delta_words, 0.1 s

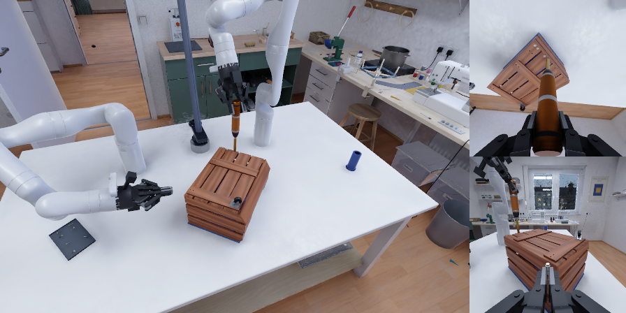R -219 625 554, 92 15 35, 35 0 -94, 2. L 17 439 804, 23 87 -43, 88 1 48, 31. Camera 807, 2 64 77, 100 -3 0

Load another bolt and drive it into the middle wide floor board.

R close 1 L right 1 down 4 away 1 tipaway 1 close 30
